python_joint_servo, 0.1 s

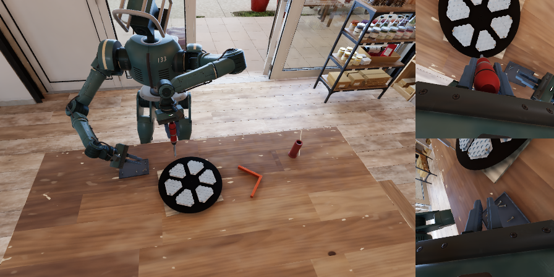R joints 49 30 -56 80 -77 72 -38, 476 -36 81, -18 77 -61, 88 -15 -44, 10. L joints 124 34 -114 111 -80 79 -84, 451 144 263, 23 10 -97, 42 -91 1, 30. Torso joints 362. Base. Camera 1100 282 983, -66 1 -75, -2 100 4
right.servo_j([0.862, 0.525, -0.982, 1.392, -1.344, 1.259, -0.658])
right.gripper.move(0.010)
left.servo_j([2.163, 0.601, -1.991, 1.934, -1.392, 1.372, -1.471])
left.gripper.move(0.030)
torso.move(0.362)
base.move(0.000, 0.000, 0.000)

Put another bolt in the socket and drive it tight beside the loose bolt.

right.servo_j([0.944, 0.535, -1.079, 1.449, -1.474, 1.268, -0.323])
left.servo_j([2.162, 0.752, -2.015, 2.029, -1.457, 1.359, -1.632])
left.gripper.move(0.000)
